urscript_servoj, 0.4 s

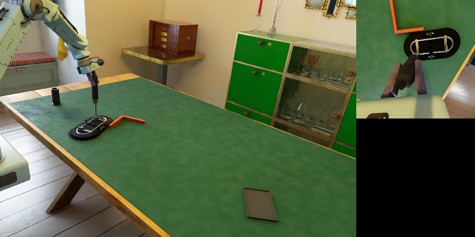R joints -17 35 9 94 -53 63 -92, 594 143 206, 19 -34 -92, -86 -50 0, 28. Torso joints 492. Base. Camera -91 -993 640, 69 59 -42, 68 -73 8
servoj([-0.2887, 0.6081, 0.1589, 1.6453, -0.9165, 1.1072, -1.6000])
rq_move(158)
set_torso([0.492])
set_base([0.000, 0.000, 0.0000])

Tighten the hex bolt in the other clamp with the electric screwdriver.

servoj([-0.2889, 0.6065, 0.1592, 1.6454, -0.9165, 1.1081, -1.6006])
rq_move(255)
